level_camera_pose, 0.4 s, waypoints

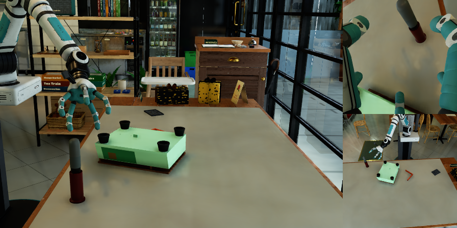R -285 345 1204, 25 61 -75, -23 79 57, 139, tips 0 -78 146, 73 -24 147, 46 62 147, -46 63 147, -73 -24 147. Base. Camera 573, 0 27 96, 100 -2 0
R429586551525561425477579557139t500500500i500500500m500500500r500500500l500500500 B500500500

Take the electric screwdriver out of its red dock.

R425581535532523408488597520140m500501500r500501500
